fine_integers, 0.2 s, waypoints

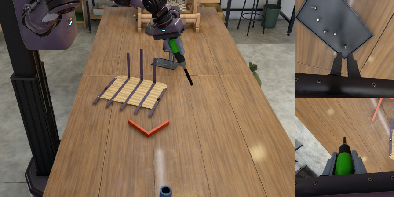R 582 -271 1145, 42 0 -91, -79 50 -36, 30. L 619 297 802, 2 -8 -100, 97 24 0, 11. Base. Camera 469 -1315 1655, 0 82 -57, 100 0 0
58201,-27120,114545,-13765,23831,-2971,3004,61876,29745,80182,19005,24185,-870,1106,0,0,0

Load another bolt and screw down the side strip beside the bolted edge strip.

58178,-27134,114624,-13758,23819,-2980,0,61919,29855,79967,18783,24120,-1149,1106,-1,-6,1
